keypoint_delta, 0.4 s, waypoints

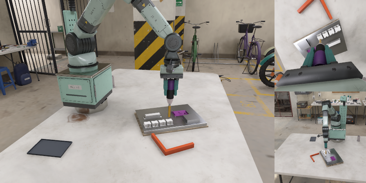R 142 331 803, -1 100 -1, -100 -1 7, 33. Camera 1271, -1 37 93, 100 2 0

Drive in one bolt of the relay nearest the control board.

R497499512467500505533500497
